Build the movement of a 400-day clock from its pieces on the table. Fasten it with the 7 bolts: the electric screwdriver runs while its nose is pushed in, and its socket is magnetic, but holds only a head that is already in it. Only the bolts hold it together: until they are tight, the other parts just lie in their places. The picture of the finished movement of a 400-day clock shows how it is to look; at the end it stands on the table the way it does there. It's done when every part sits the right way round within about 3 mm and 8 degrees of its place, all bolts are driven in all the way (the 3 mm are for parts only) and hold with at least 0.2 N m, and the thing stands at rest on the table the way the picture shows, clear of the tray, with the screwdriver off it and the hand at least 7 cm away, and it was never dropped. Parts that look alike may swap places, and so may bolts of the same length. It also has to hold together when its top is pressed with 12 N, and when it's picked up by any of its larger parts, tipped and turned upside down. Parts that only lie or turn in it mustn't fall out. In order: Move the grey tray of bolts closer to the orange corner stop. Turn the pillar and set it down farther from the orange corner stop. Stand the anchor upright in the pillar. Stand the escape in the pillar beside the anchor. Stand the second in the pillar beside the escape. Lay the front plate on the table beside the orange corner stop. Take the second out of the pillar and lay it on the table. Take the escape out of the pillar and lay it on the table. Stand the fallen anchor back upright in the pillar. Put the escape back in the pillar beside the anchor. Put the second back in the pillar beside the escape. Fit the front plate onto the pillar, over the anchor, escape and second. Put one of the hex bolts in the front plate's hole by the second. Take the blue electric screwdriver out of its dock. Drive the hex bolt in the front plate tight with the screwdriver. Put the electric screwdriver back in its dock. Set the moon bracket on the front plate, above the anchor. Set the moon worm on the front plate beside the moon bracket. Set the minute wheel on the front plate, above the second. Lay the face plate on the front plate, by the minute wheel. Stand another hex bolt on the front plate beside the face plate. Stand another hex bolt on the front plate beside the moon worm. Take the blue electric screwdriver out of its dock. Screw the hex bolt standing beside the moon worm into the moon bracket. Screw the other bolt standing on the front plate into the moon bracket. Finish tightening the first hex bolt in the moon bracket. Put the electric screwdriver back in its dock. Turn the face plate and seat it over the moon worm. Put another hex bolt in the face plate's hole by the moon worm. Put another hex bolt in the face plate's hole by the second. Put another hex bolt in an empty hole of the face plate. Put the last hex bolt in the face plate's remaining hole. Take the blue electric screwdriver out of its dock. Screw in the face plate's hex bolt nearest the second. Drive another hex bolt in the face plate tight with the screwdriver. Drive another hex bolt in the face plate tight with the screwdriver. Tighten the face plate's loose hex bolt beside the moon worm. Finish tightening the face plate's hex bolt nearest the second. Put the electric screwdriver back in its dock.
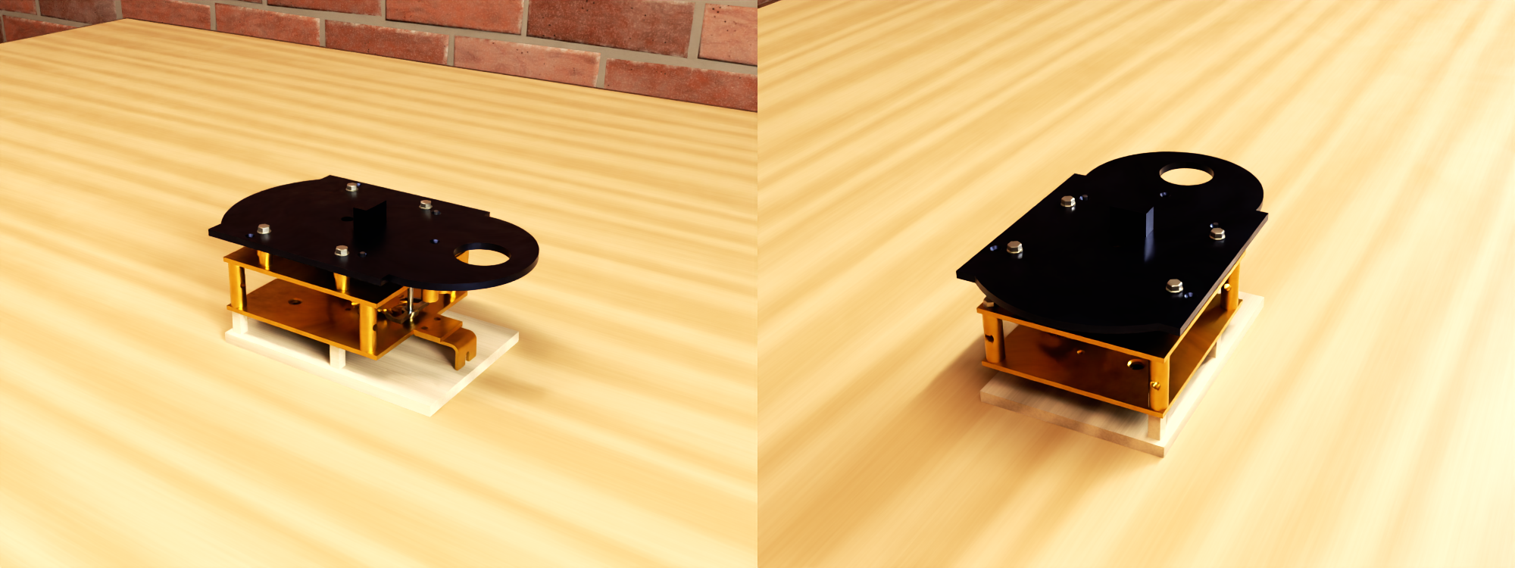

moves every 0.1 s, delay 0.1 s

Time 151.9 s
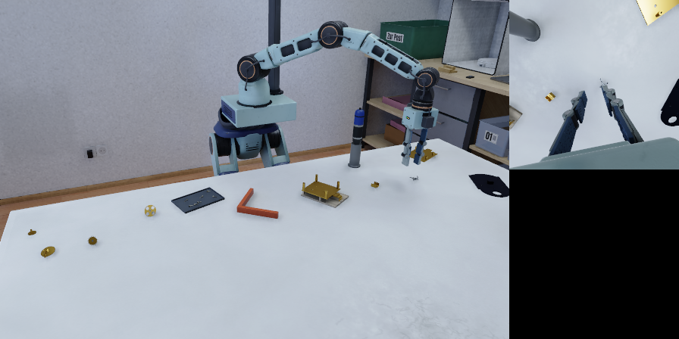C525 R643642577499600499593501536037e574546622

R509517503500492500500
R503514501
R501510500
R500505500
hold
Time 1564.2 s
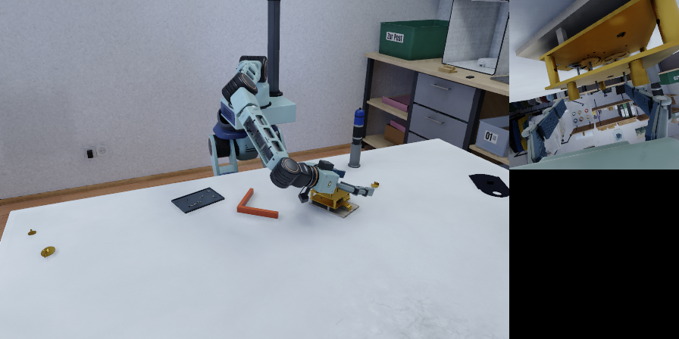C525 R581646535583534545453499588126e491582575

R499491499
R497482498
R496475498
R493470498500500501500
R490469499500500502500
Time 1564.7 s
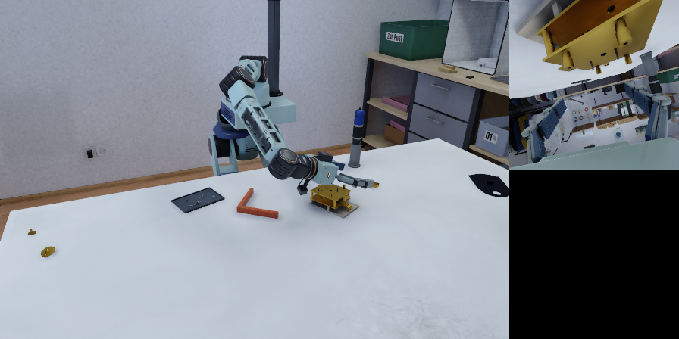C525 R579637534583534545453498588126e489577575

R481474499499501505500
R473483500499501508460
R463493502499502511460
R455502503499502514460
R452507504499503515460
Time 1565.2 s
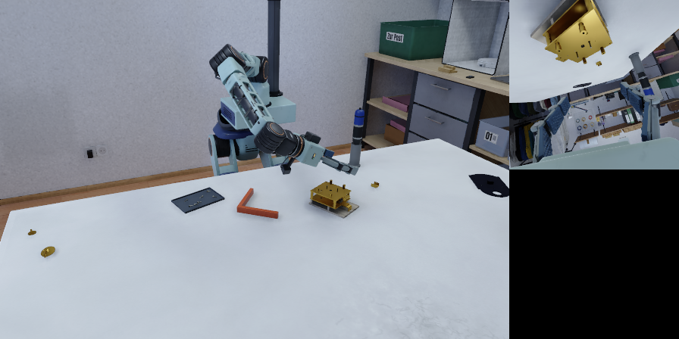C525 R565628534578547541456494590103e482560579

R451508504499503516460
R451508505498503516460e494469516
R449509505498504517463
R449508505498504517500
R450509504498504516500
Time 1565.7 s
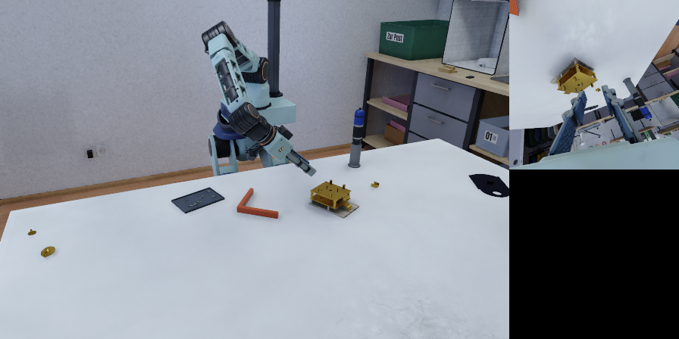C525 R538632537564569534467485593031e475543588

R451509504497505516500
R450509504497505516500
R451508505496505516500
R452510505496505516500
R451509506496506516500
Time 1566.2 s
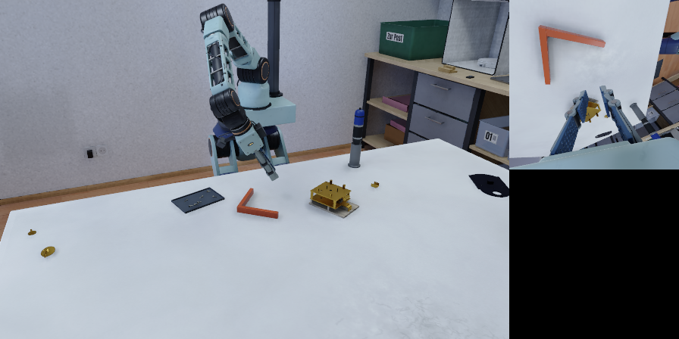C525 R511636540544587524481483597030e473530597

R451509506496506515500
R451509506496506515500
R450509506495506515500
R451509505494506515500
R453509505494506514500
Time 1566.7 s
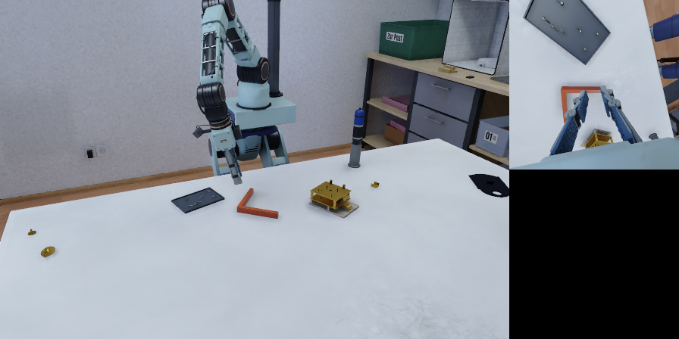C525 R485641543520597512497489599030e474521604

R457511505495506513500
R464514504496505511500
R475516502497504508500
R485517501498502505500
R493513500499501503500
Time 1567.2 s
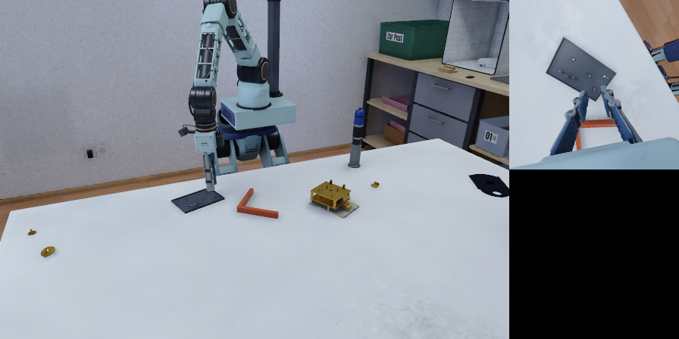C525 R466647545503600503507497600030e476519607

R498509500
R500505500
hold
hold
hold
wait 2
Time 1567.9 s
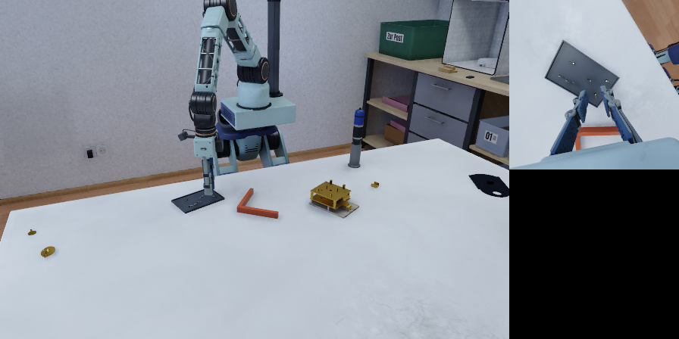C525 R465652545500600502508498600030e476520605

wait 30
R500500500500500500482
R501502500
R501504500
R501506500500501500500
R501508500
R501509500
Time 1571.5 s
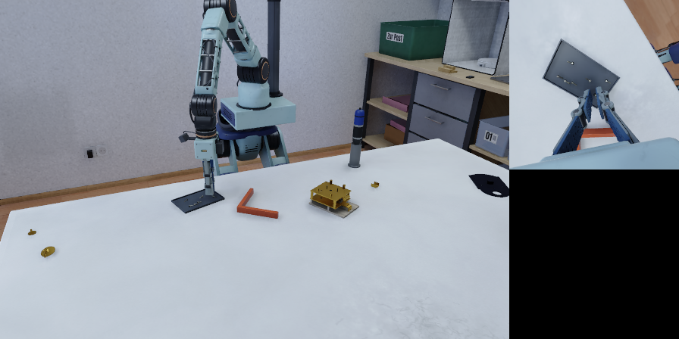C525 R465653545500600502509498600012e476521604

R501508500
R500506500
R500504500
hold
hold
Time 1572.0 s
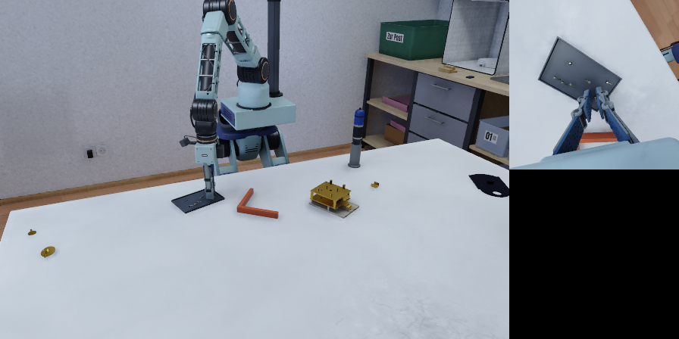C525 R465657545500600502509498600012e475523602

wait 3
R500501500
R500502500
R500504500
R500500500
hold
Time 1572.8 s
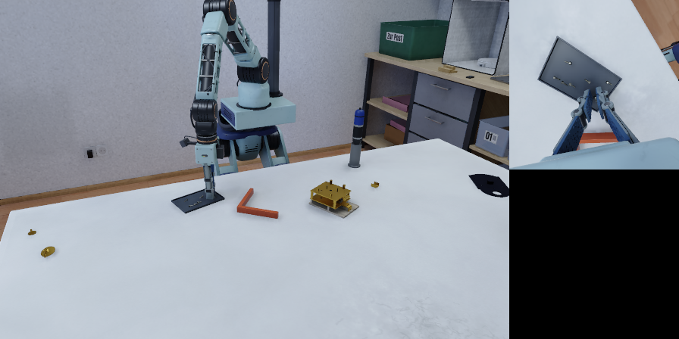C525 R465657545500600502509498600012e475523602

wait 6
R500501500
hold
hold
hold
hold
hold
R500501500500500500494
R500501500500500500494
R500501500500500500493
hold
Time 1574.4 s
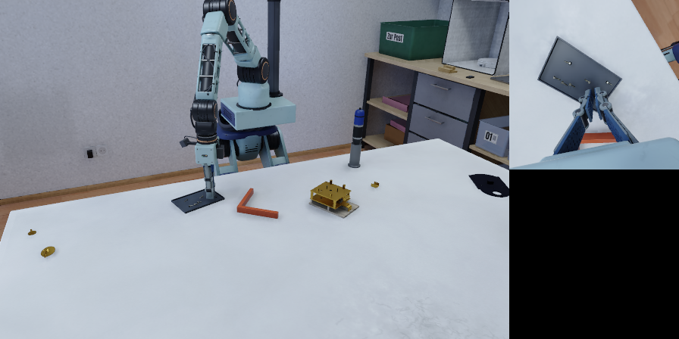C525 R465657545500600502509498600006e475523602

hold
R500500500
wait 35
R503498500500503499500
R507494500501506497500
R514489501502512494500
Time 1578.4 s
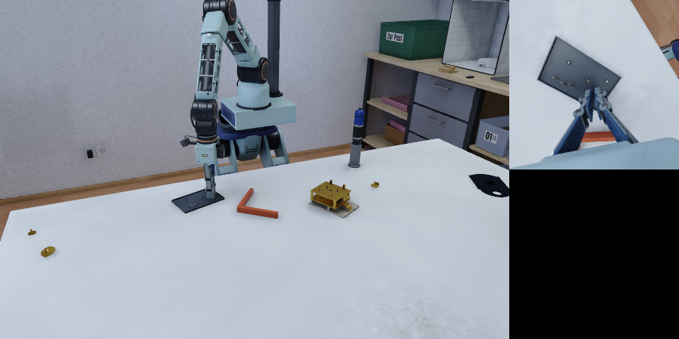C525 R466657545501600502511498599006e475523602

R521484501503519491500
R528480501504526488500
R532478501506530486500
R534478501509532485500
R535481500511532485500
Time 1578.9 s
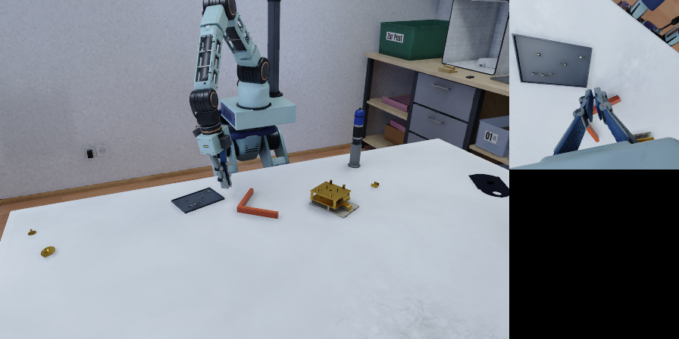C525 R480647546522597505552484584006e475520606

R536483500513531485500
R536485501514531486500
R536486502516530486500
R535487502517529486500
R535489501519528486500
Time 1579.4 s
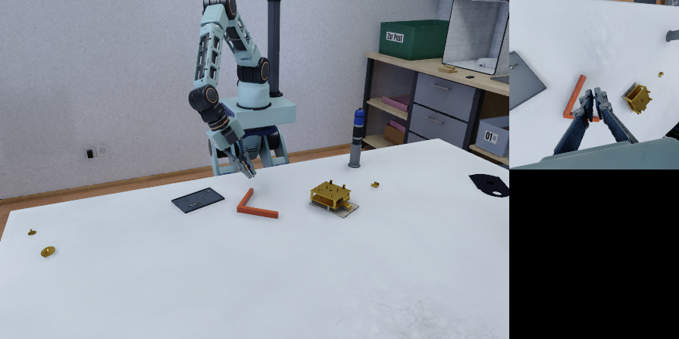C525 R500638546550586508579450535006e475520606

R535490502521526486500
R536491502523526487500
R535493502523524488500
R536495502525523487500
R536496501526522487500
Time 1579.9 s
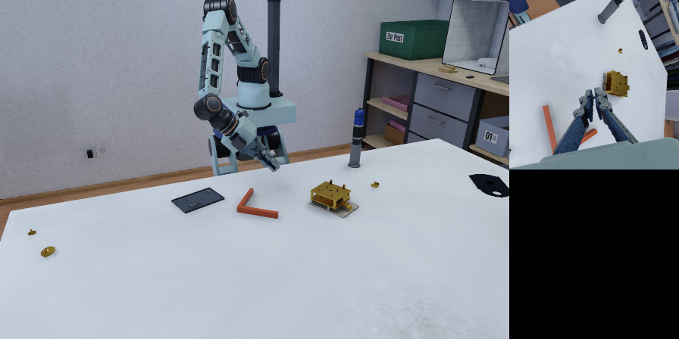C525 R517633547571570510570432478006e476523602

R535497501527520488500
R537499502529519488500
R537500501529517489500
R537501501530516489500
R536503501531514489500
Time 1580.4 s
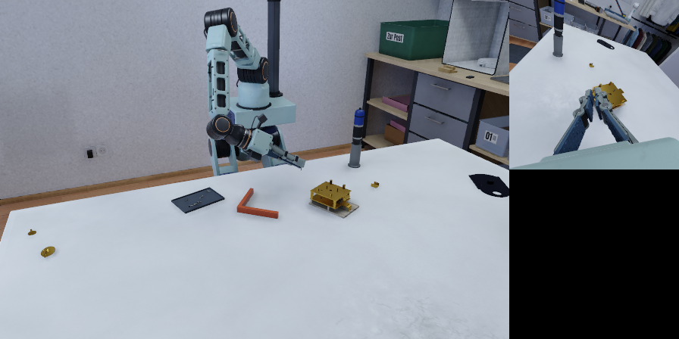C525 R539632546589544511534451420006e477532594

R535506502531512489500
R530510501528509490500
R526515501524507492500
R518517501516505494500
R510517501509503497500
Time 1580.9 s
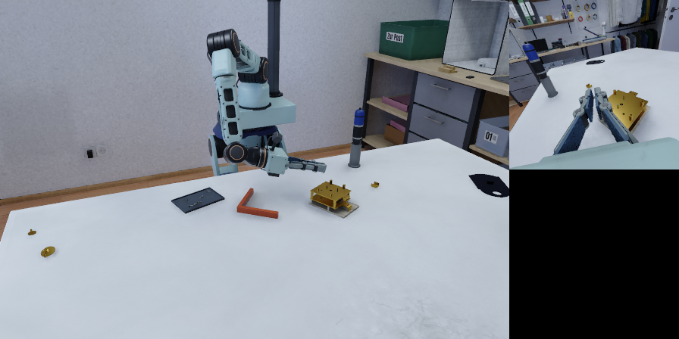C525 R554637546597523511514492401006e479547585

R504514500
R501510500501500500500
R500505500500500500500
R500502500
hold
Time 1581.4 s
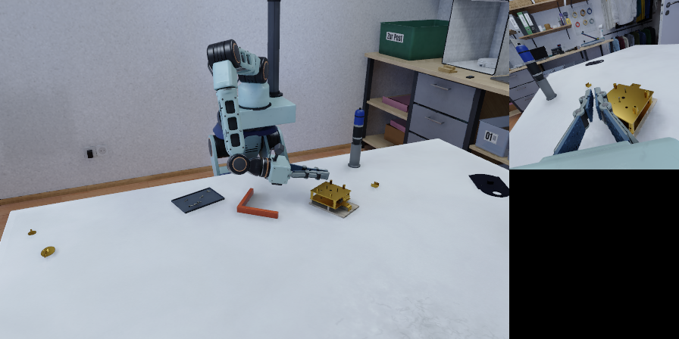C525 R557643546598519511511500401006e479555582

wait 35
R500501500
R500502499
R501503499
R502503500
R501502500
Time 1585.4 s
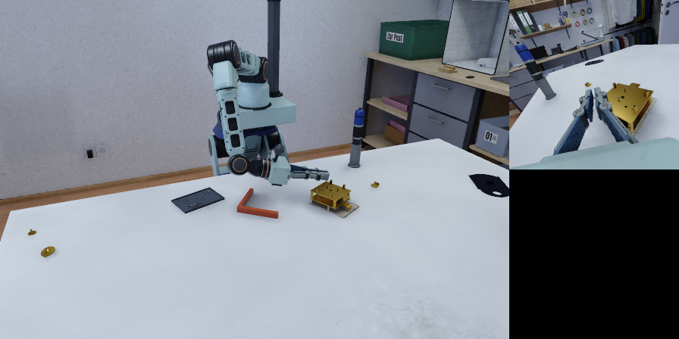C525 R557644546598519511511500401006e479556581

hold
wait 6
R500501500
R500503500
R500505500
R500505500
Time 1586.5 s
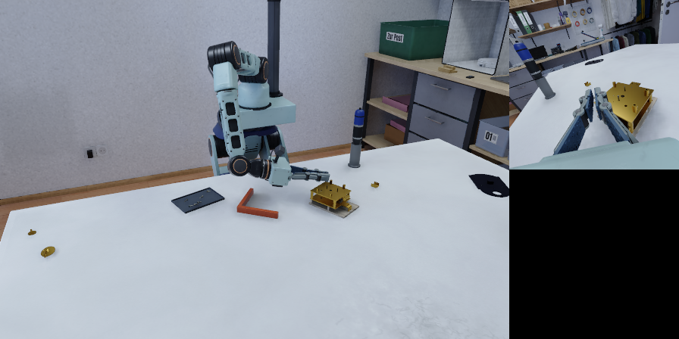C525 R557645546598519511511500401006e479557581

hold
hold
hold
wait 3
R500500500500500500515
R500500500500500500505
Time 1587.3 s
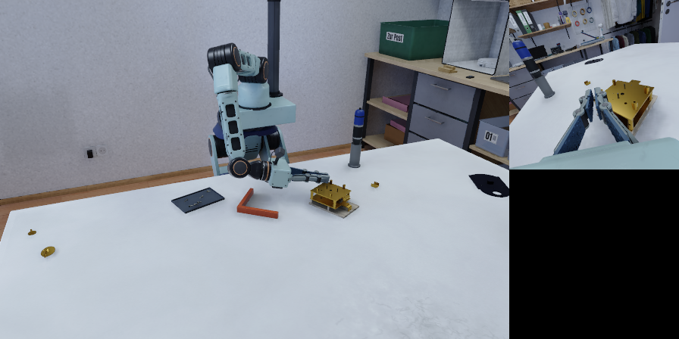C525 R557646546598519511511500401006e479558581

hold
hold
hold
hold
hold
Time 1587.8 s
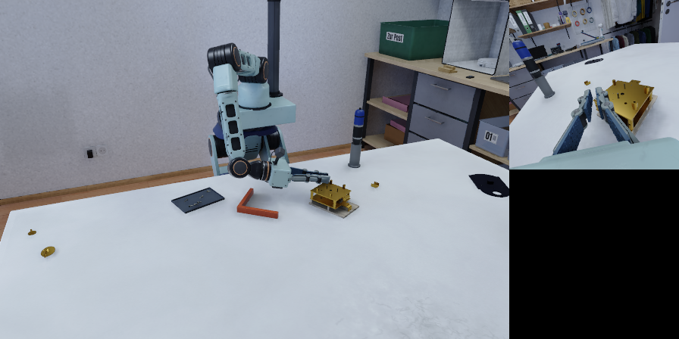C525 R557646546598519511511500401011e479558581

hold
R500500500500500500503
hold
R500499500
R499498500
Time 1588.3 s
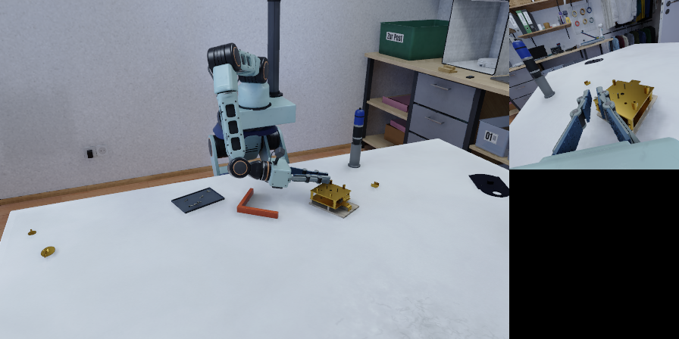C525 R557646546598519511511500401014e479558581

R496496500
R493494499
R491492499
R490492499
R491492499
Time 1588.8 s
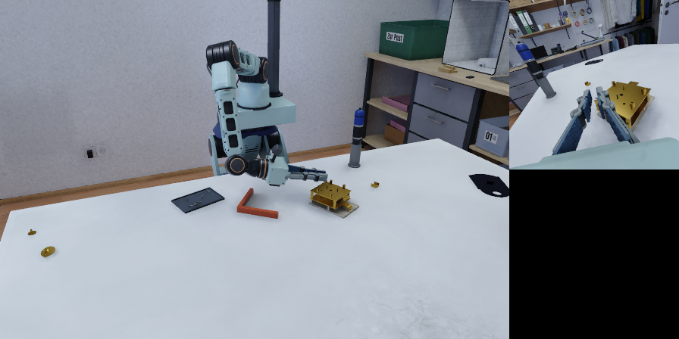C525 R554644546598519511511500401014e478555582

R493493499
R496496499
hold
hold
hold
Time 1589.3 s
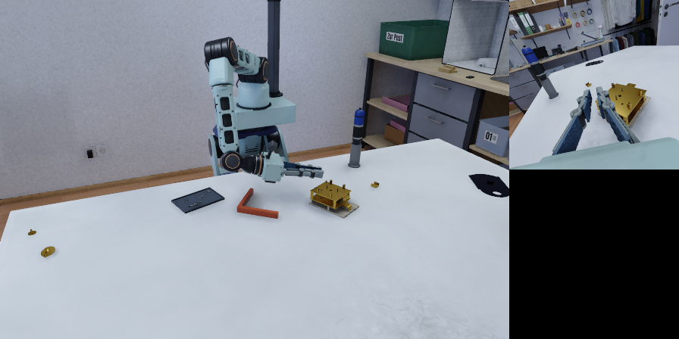C525 R551641545598519511511500401014e477553583

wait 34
R501499500499500500500
R503494500498500502500
R508487501498501504500
R515478501496501506500
R521471501494500508540
